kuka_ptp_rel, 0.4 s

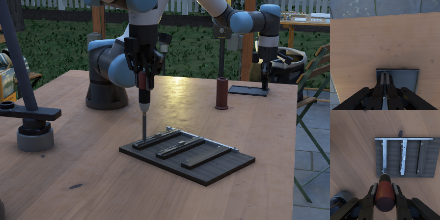R joints 47 5 106 113 90 -13, 307 44 962, 1 2 -100, 87 -50 0, 31. L joints -43 29 103 132 90 134, 587 731 789, -1 0 -100, -6 -100 0, 2. Camera 687 -1263 1324, -23 92 -31, 97 24 0

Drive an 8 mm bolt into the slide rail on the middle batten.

R: GRIP(10.0)
L: GRIP(0.0)
